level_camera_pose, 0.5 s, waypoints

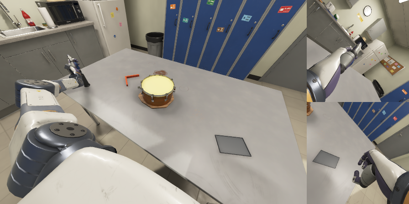R 512 297 94, 1 100 1, 30 -1 95, 10, tips 18 29 107, 18 65 107, 7 43 74, -10 40 66, -21 39 60. L -553 368 762, 30 -8 95, 95 13 -29, 0, tips 64 -95 80, 23 -80 105, 5 -84 111, -13 -78 106, -31 -68 91. Base. Head 32 48. Camera 560, 0 74 67, 100 0 0
R628574273501600501530499595010t500500500i500500500m500500500r500500500l500500500 L362592441530492595595513471000t500500500i500500500m500500500r500500500l500500500 B500500500 E500500

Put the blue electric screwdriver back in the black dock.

R628574273501600501530499595011i500500499l501500499 L358591435530492595595513471000m500499501r499500499
